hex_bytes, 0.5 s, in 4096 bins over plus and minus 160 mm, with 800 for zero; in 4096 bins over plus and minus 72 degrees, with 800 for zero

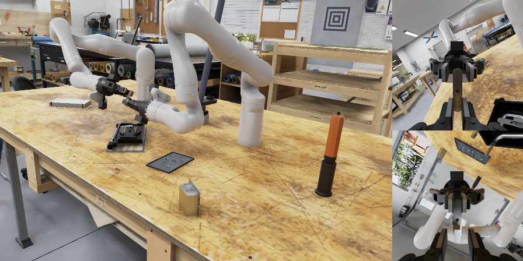R -264 249 1226, 76 0 -65, 57 49 66, 29. L -241 286 1179, -75 0 67, 58 50 65, 10. Camera 1203, 1 31 95, 100 -5 0

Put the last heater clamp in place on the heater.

7F87FA805800800800FFF800800800800800800FFF
